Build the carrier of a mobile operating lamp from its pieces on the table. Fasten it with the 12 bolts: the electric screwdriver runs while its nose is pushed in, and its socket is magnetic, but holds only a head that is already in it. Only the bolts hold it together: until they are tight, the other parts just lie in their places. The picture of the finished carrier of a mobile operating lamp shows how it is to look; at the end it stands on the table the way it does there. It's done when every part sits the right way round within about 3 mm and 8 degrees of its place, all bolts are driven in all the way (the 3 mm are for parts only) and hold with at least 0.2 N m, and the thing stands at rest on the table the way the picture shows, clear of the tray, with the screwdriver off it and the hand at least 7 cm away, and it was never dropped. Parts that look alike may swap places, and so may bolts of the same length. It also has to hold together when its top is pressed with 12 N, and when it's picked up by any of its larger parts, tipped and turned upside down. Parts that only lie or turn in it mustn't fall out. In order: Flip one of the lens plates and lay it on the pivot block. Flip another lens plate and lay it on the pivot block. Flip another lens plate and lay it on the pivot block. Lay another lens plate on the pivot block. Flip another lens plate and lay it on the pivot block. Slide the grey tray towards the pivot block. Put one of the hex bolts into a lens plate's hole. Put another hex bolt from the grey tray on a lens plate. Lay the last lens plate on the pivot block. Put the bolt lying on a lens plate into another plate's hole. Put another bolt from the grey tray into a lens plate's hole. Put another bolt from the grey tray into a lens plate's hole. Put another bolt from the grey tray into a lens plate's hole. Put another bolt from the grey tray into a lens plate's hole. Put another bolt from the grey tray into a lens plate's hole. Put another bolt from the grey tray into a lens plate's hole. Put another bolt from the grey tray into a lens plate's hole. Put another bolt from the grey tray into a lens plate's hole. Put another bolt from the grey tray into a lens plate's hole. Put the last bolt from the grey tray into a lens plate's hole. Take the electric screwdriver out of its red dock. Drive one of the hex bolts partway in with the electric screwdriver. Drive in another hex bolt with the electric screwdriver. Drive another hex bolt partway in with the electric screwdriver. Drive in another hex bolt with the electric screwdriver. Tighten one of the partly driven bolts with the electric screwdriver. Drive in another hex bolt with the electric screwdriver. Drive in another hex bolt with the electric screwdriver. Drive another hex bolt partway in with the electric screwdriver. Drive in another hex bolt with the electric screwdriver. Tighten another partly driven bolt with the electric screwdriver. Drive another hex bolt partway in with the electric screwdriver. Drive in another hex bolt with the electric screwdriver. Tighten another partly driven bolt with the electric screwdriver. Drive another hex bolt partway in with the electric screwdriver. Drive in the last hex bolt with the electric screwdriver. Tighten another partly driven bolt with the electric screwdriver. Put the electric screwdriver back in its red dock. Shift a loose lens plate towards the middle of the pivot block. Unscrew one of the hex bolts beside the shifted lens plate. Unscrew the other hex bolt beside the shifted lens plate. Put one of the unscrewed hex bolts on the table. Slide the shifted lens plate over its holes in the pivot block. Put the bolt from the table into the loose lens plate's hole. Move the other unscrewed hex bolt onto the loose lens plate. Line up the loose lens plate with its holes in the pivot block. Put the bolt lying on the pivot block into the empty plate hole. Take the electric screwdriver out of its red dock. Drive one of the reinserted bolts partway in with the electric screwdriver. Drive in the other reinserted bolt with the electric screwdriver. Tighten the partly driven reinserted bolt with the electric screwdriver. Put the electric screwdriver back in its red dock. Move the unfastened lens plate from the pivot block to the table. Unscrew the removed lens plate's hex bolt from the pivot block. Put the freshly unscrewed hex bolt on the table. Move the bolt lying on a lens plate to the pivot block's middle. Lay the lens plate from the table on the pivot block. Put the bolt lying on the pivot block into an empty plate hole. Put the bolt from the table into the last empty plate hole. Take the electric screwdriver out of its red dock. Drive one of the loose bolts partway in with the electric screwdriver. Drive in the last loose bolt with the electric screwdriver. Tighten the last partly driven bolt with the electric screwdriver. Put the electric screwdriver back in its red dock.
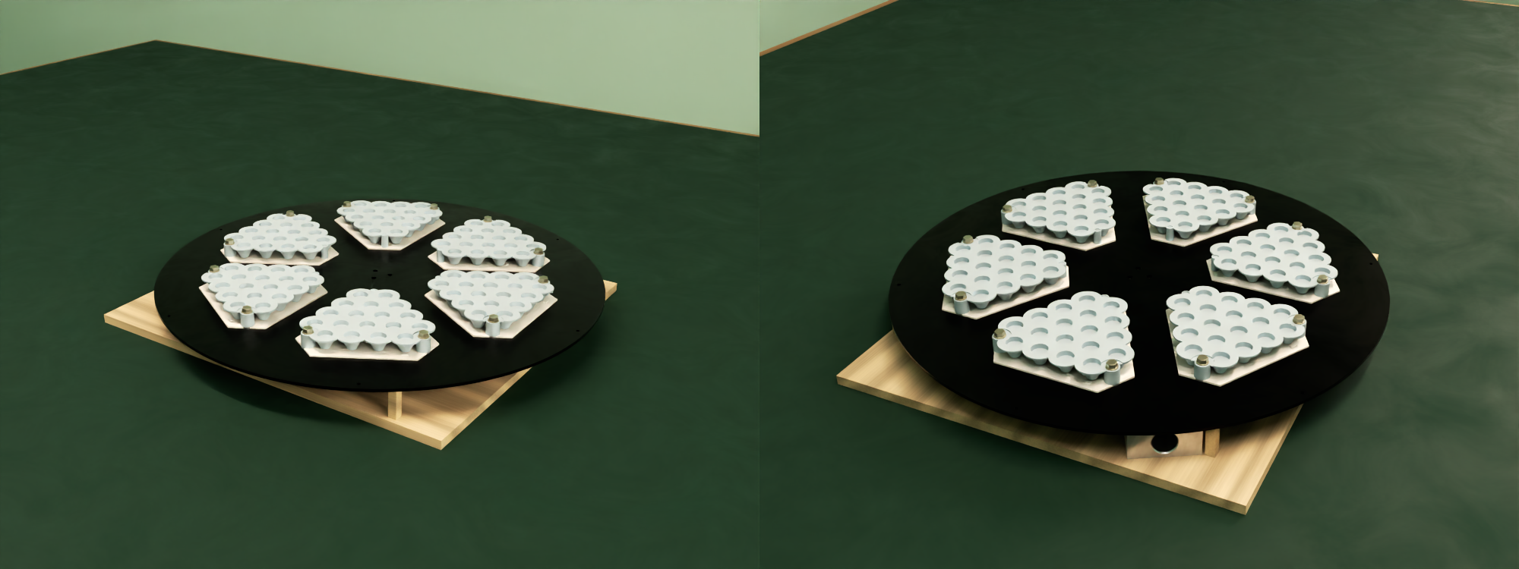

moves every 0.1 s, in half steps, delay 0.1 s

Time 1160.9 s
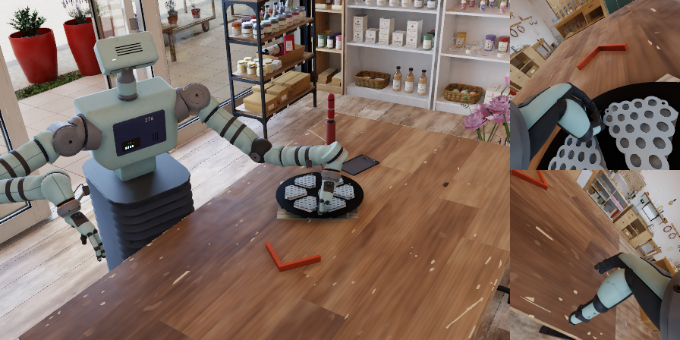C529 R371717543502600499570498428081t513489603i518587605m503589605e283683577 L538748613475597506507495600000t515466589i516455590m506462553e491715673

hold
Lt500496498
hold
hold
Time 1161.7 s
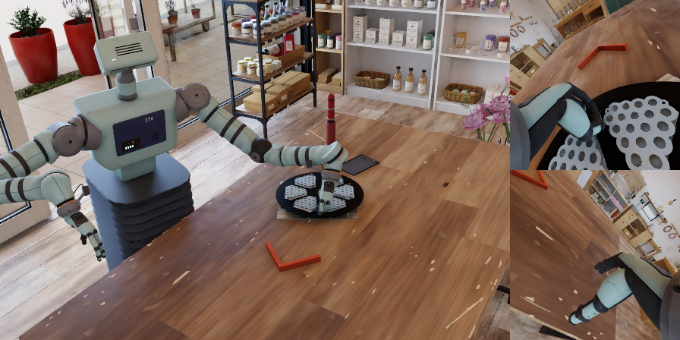C529 R371717543502600499570498428081t513489603i518587605m503589605e283683577 L538748613475597506507495600000t515466589i516455590m506462553e491715673

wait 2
Li500503499
L497496503t500497499
L499492501t500498499i500502499
L499484501i500502499m500500501
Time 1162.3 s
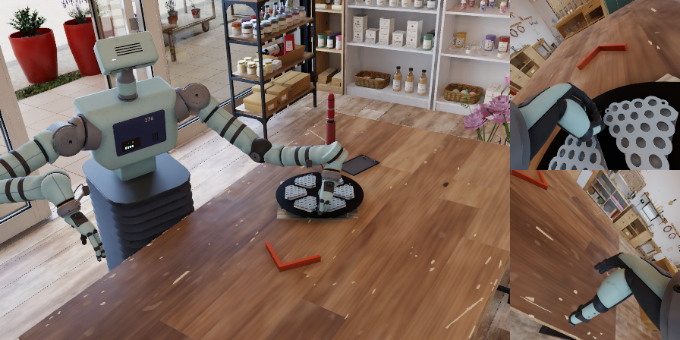C529 R371717543502600499570498428081t513489603i518587605m503589605e283683577 L538748613475597506507495600000t515466589i516455591m506462553e491715673

L497476500t500499499i500501499
L499474501500500497500i500501500m500500502
L499476504
L497484503501498493500m500501502
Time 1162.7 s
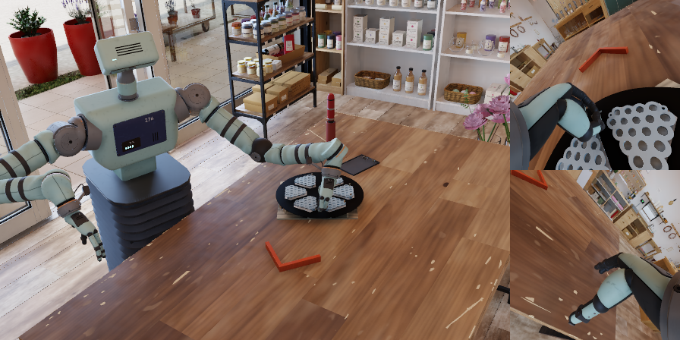C529 R371717543502600499570498428081t513489603i518587605m503589605e283683577 L538744613476597507507495600000t515466589i516455591m506462554e492715673

L497490503502496487500t500499500
L497490503502494484500
L497490503500494483500m500500501
L497492503500494483500
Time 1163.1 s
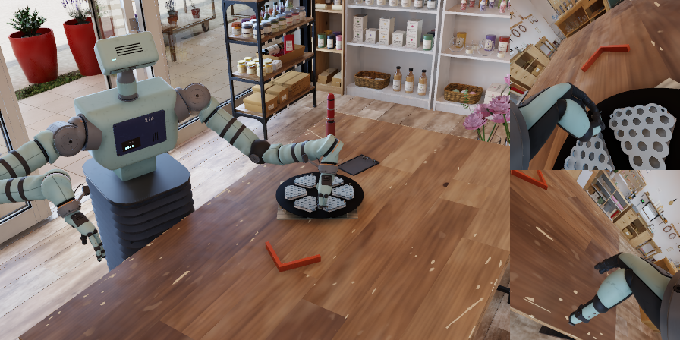C529 R372717543502600499570498428081t513489603i518587605m503589605e283683577 L538742613486599507502493600000t515466590i516455591m506463556e489719675

L496492501502494484500
L496492501502494484500m500500501
L497492503502494484500
L499492504503494483500
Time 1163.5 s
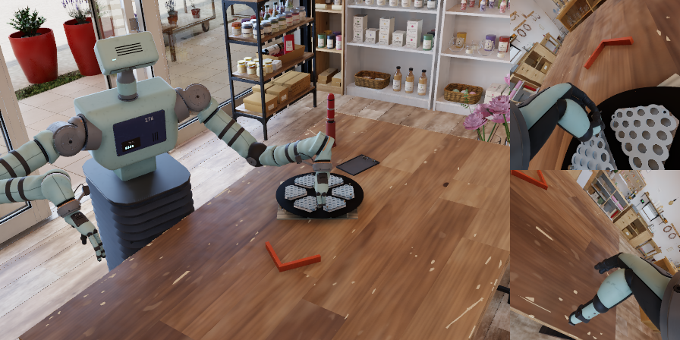C529 R371717543502600499570498428081t513489603i518587605m503589605e283683577 L538740613498600508497492600000t515466590i516455591m506463556e487722678

L499492501502494482500
L499494501502496482500
L497494503502496484500
L497492503502494484500
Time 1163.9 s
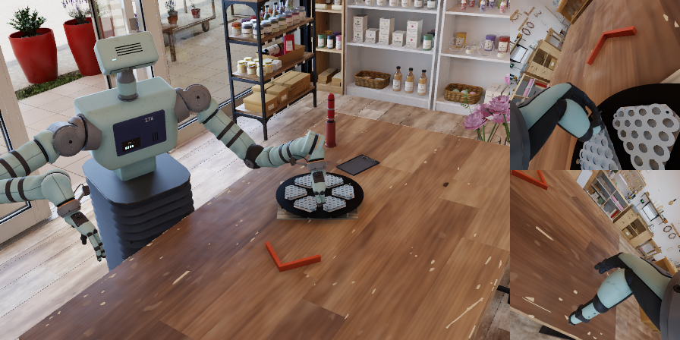C529 R371717543502600499570498428081t513489603i518587605m503589605e283683577 L538739614512599510491491599000t515466590i516455591m506463557e484725680

L497492503503494483500
L499492501504494482500e487510498
L499492501506494483500
L497494500504494484500
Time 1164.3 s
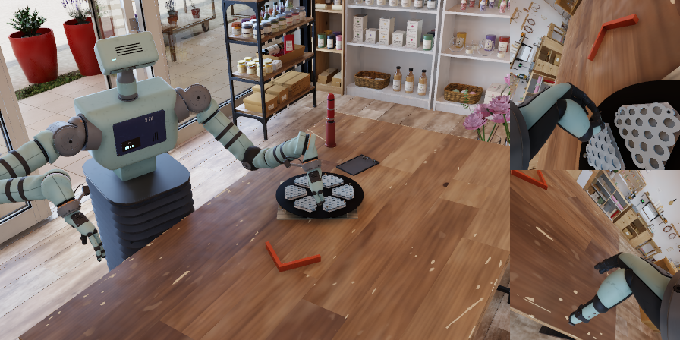C529 R371717543502600499570498428081t513489603i518587605m503589605e283683577 L538738614524596513485490598000t515466590i516455591m506463557e482727680

L499492501504494484500
L499492501506494483500
L497492503506494483500
L497492503504494484500
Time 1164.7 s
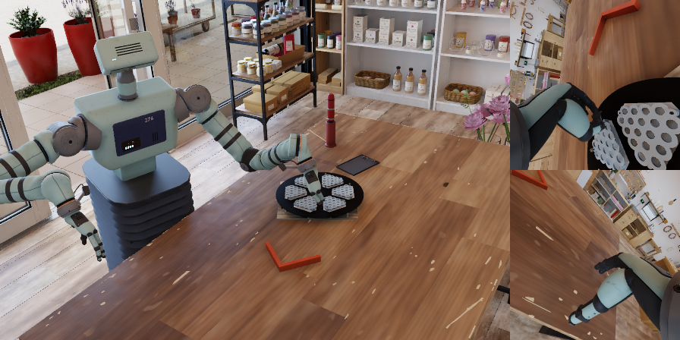C529 R371717543502600499570498428081t513489603i518587605m503589605e283683577 L538737614535592519479488597000t515466590i516455591m506463557e481729681

L499492501504494484500
L499492501506496483500
L497492503506494483500
L497494503506494483500
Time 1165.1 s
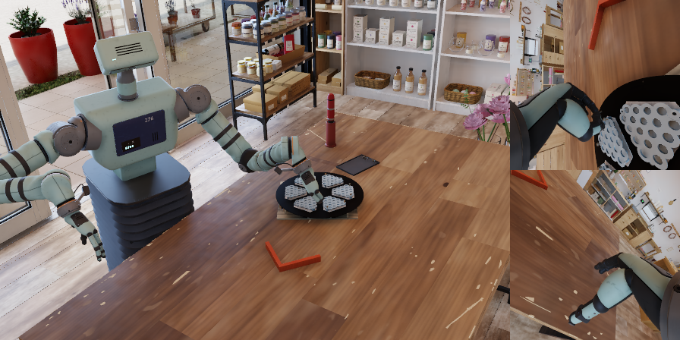C529 R371717543502600499570498428081t513489603i518587605m503589605e283683577 L538735614546586524474487596000t515466590i516455591m506463557e480730682

L499494501506494483500
L500492500506494483500
L499494499507494485500
L499494501507494485500
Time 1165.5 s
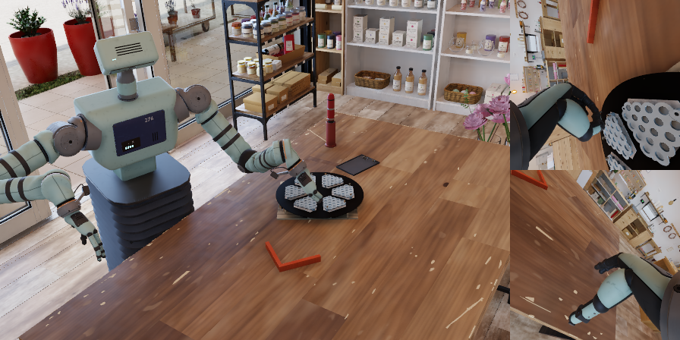C529 R371717543502600499570498428081t513489603i518587605m503589605e283683577 L538734614555578531467486594000t515466590i516455591m506463557e479731682

L499494501507496485500
L499494501507496485500
L499494501509494486500
L499494501509494486500
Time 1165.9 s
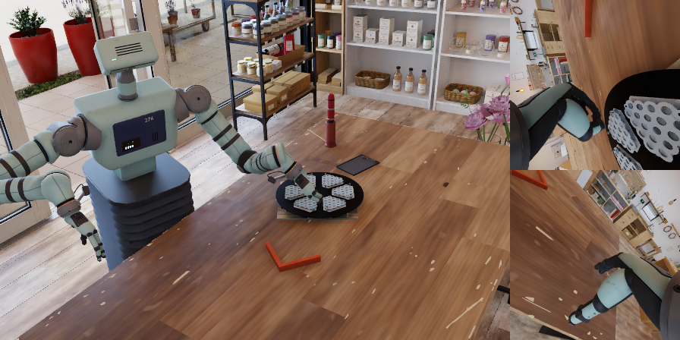C529 R371717543502600499570498428081t513489603i518587605m503589605e283683577 L538733614562569537462485591000t515466590i516455591m506463557e478731682

L499494501507494485500
L500494500507494485500
L500494500507494485500
L499494501507494485500
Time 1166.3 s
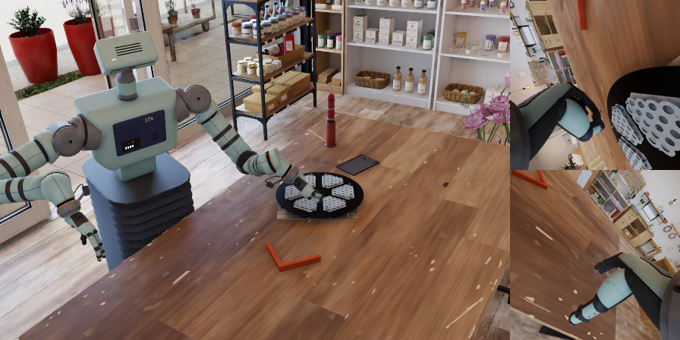C529 R371717543502600499570498428081t513489603i518587605m503589605e283683577 L538732614568559544456484588000t515466590i516455591m506463557e478731681

L500494503509494486500
L500494503507492487500t500499500
L497494503506490492500
L497496503503486494500
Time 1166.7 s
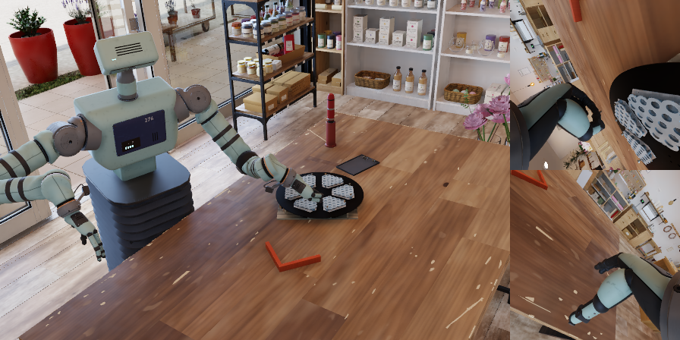C529 R371717543502600499570498428081t513489603i518587605m503589605e283683577 L538731614570549552449484585000t515465590i516455591m506463557e477731679

L499496504500484497500
L497496506500482500500
L494496506500482500500i500501499
L494496506500482500500
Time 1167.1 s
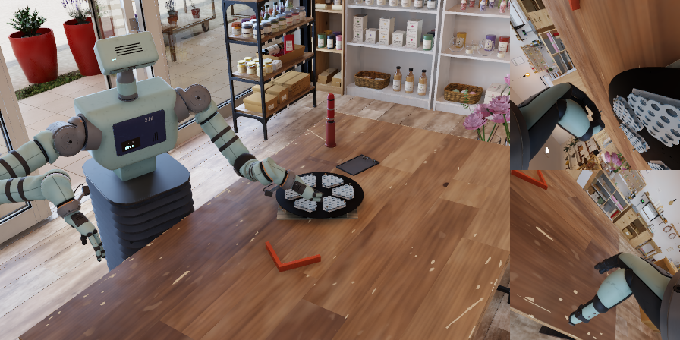C529 R371717543502600499570498428081t513489603i518587605m503589605e283683577 L538731615564548561439484577000t515465590i516455591m506463557e475731674

L496496504500482500500
L496498504500482500500
L494500503500482500500
L496500504500482500500
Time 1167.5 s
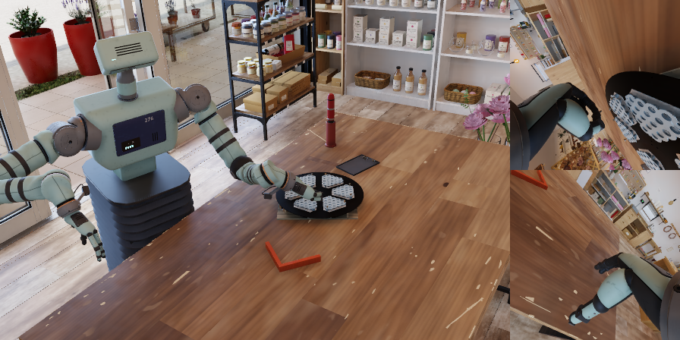C529 R371717543502600499570498428081t513489603i518587605m503589605e283683577 L537731616555547569428484568000t515465590i516455591m506463557e472730668

L497498506500482500500
L499498504500482500500
L499498504500482500500
L496500504500482500500
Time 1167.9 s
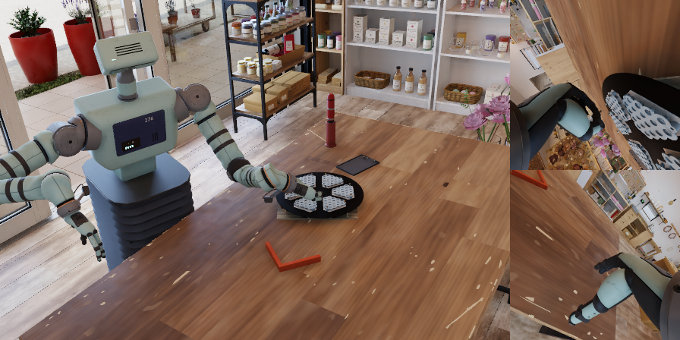C529 R371717543502600499570498428081t513489603i518587605m503589605e283683577 L536731617544547576419484557000t515465590i516455591m506463557e470729662

L496504504500484500500
L499516504500490500500
L500528506500494500500
L500532506
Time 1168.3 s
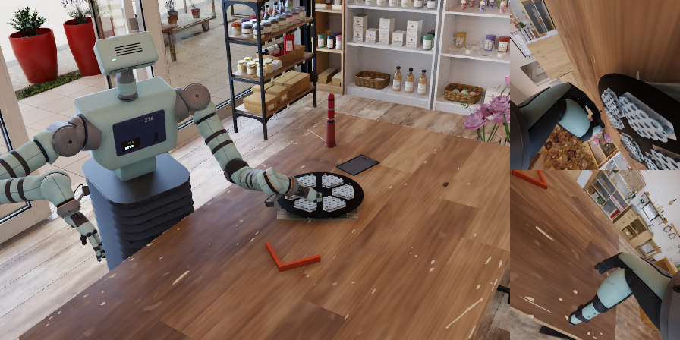C529 R371717543502600499570498428081t513489603i518587605m503589605e283683577 L535734618536547580414484548000t515465590i516455591m506463557e468728660

L501530504
L500520503
L499512501
hold
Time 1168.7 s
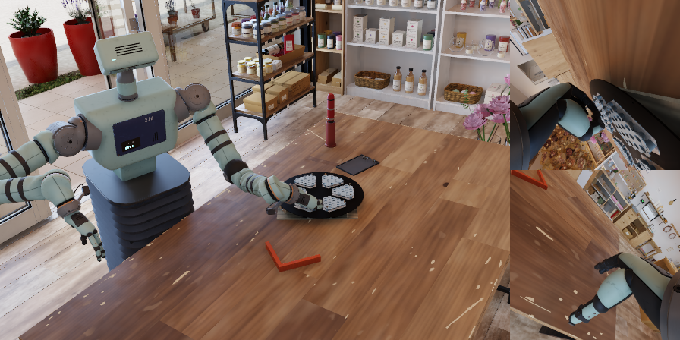C529 R371717543502600499570498428081t513489603i518587605m503589605e283683577 L535740618536547581414484548000t515465590i516455591m506463557e467729661

hold
hold
hold
L500498503
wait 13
L500498503
L500500503i500501500
L499502501
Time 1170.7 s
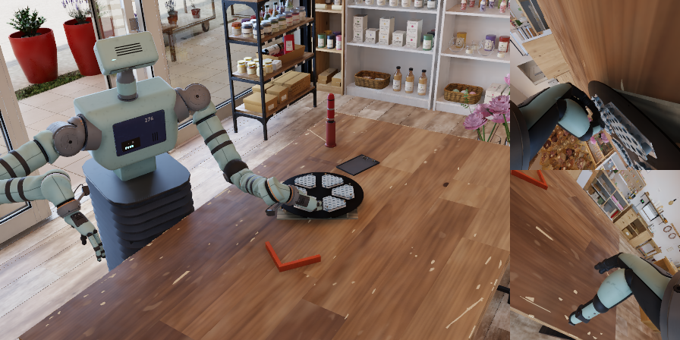C529 R371717543502600499570498428081t513489603i518587605m503589605e283683577 L535741618536547580414484548000t515465590i516455591m506463557e467729661

L497502500
L499502501
Lt500499499
L500498503
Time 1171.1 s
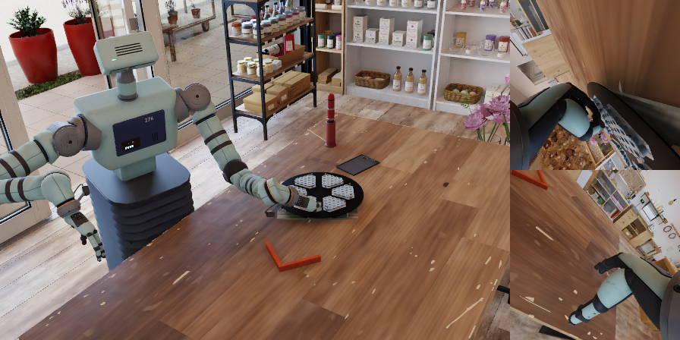C529 R371717543502600499570498428081t513489603i518587605m503589605e283683577 L535742618536547581414484548000t515465590i516455591m506463557e467729661

hold
hold
Li500502499
hold
